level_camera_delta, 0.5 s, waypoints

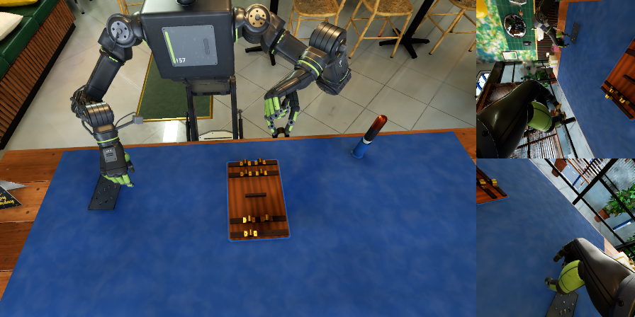R -373 691 370, 0 100 0, 21 0 -98, 23, tips 16 20 124, 15 74 126, 7 43 74, -10 40 66, -21 39 59. L 94 458 373, 2 67 -74, 100 0 3, 6, tips 15 -32 124, 16 -62 125, 7 -44 66, -10 -42 58, -21 -41 53. Base. Camera 824, -2 85 53, 100 2 0

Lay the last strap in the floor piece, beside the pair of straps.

R500500500500500500499t500500500i500500500m500500500r500500500l501500499 L501500499500500500494t501495499i500505498m500500501r500500500l500500500 B489424500
